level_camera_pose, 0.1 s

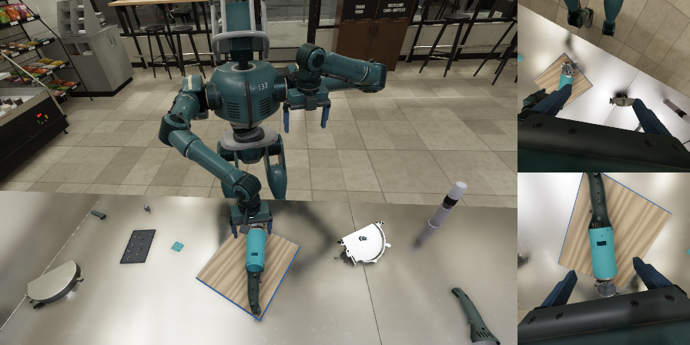R -59 693 479, -1 100 -1, -99 -1 -10, 101. L 125 425 689, 0 100 0, 99 0 15, 110. Base. Camera 1618, -4 67 74, 100 6 0
R485673370499600499401499490101 L531606422500600500599500515110 B500500500

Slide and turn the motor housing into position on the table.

R486681369499600499400499501101
